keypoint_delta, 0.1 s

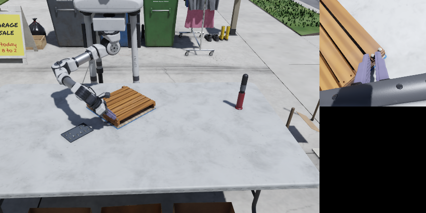R -236 897 1272, 62 76 18, 28 0 -96, 11. Base. Camera 1727, 1 54 84, 100 -2 0

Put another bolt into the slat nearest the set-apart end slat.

R499497499495504502494505502 B500500500
